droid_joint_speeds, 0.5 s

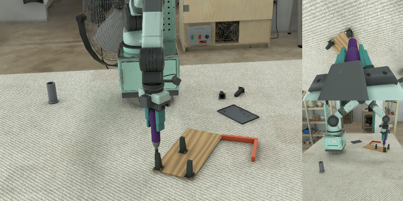R joints -12 50 -13 86 14 45 42, 556 10 164, 1 1 -100, -74 -67 -1, 35. Camera 1819 -7 840, -91 0 -42, 3 100 -4

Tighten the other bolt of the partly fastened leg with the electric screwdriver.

[-0.29, -0.11, -0.17, 0.26, -0.10, -0.28, 0.22, 0.73]
